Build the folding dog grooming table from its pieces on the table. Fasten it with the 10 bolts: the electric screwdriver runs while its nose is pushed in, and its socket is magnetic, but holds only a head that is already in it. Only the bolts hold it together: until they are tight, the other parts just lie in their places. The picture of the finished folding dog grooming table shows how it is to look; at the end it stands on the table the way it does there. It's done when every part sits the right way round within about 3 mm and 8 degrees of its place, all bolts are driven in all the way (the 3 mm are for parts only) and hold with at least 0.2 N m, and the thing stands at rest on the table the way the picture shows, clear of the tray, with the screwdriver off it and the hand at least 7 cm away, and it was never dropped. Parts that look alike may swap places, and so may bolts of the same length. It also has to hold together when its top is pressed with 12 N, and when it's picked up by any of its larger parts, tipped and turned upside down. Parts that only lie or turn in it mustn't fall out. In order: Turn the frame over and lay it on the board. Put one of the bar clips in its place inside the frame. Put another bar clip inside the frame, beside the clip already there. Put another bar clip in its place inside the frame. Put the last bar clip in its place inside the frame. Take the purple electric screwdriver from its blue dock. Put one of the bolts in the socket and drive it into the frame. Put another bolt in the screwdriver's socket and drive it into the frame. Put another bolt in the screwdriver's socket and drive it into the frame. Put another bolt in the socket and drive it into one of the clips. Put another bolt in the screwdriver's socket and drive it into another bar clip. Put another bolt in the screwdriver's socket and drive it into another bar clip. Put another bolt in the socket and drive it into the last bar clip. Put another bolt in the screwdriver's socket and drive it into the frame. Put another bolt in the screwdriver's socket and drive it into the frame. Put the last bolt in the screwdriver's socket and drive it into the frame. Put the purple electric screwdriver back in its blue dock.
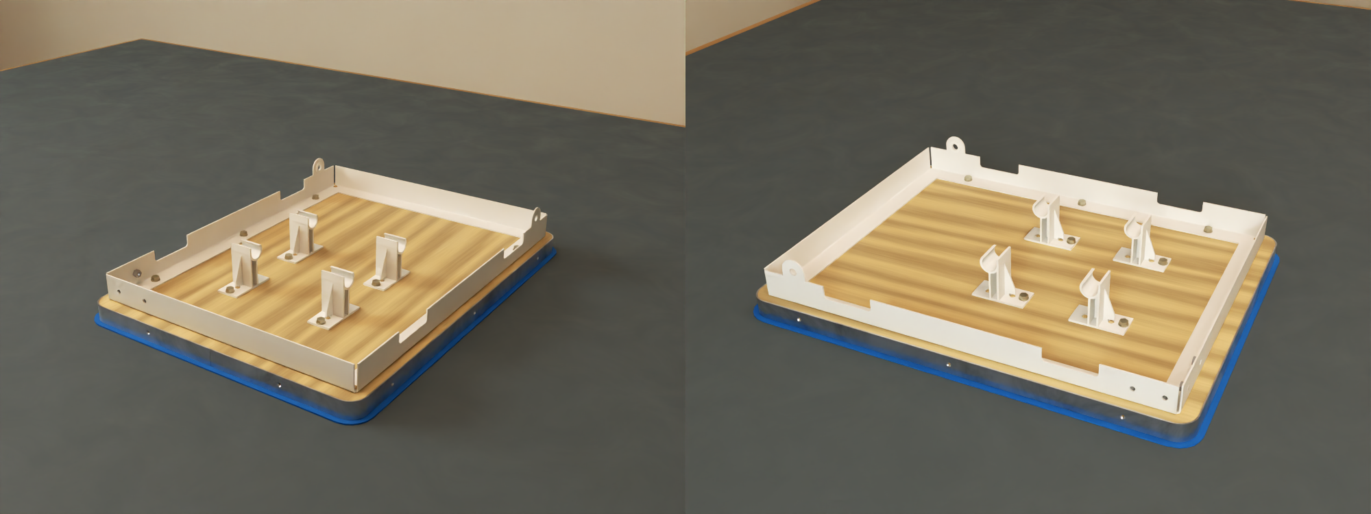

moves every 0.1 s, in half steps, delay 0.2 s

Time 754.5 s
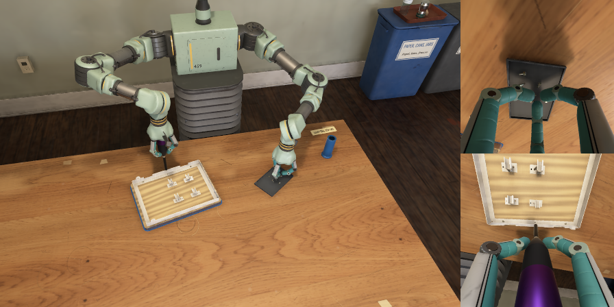C546 R436750489497600499400497504024t500478644i517509644m483509644e375680521 L554783488494599492599505490011t500514633i512493632m488493633e589717556

Rt502525486
Rt502525486
Rt502525486
Rt502525486
Rt502525486
Rt502525486m523487485
Rt502525486
Rt502525486
Rt502525486i469479473
Rt502525486
Rt502525486
Rt502525486
Rt502525486
Rt502525486
Rt502525486
Rt502525486
Rt502525486
Rt502525486
Rt502525486
Rt502525486
Rt502525486
Rt502525486
Rt502525486
Rt502525486
Rt502525486
Rt502525486
Rt502525486
Rt502525486
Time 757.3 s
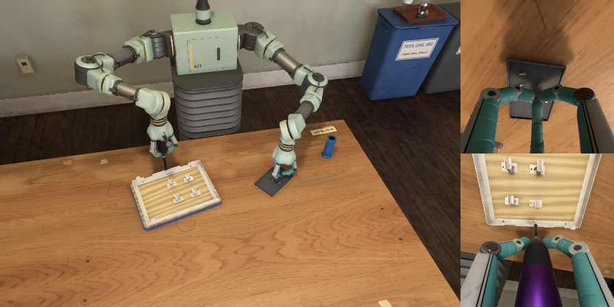C546 R436750489497600499400497504024t500478644i517509644m483509644e375680521 L554783488494599492599505490011t500514633i512493632m488493633e589717556

Rt502525486
Rt502525486
Rt502525486
Rt502525486
Rt502525486
Rt502525486
Rt502525486
Rt502525486
Rt502525486
Rt502525486
Rt502525486
Rt502525486
Rt502525486
Rt502525486
Rt502525486
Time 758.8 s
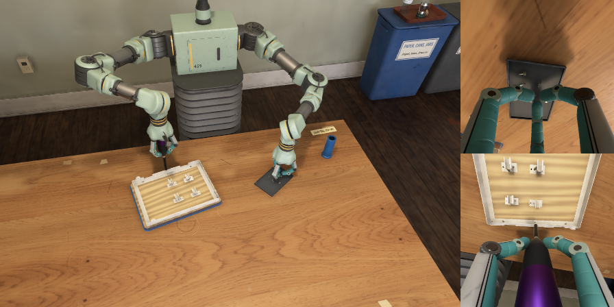C546 R436750489497600499400497504024t500478644i517509644m483509644e375680521 L554783488494599492599505490011t500514633i512493632m488493633e589717556

Rt502525486
Rt502525486
Rt502525486
Rt502525486
Rt502525486
Rt502525486
Rt502525486
Rt502525486
R502496504t502525486
R503498503t502525486
R503502503t502525486
R504506500t502525486
R503508501t502525486
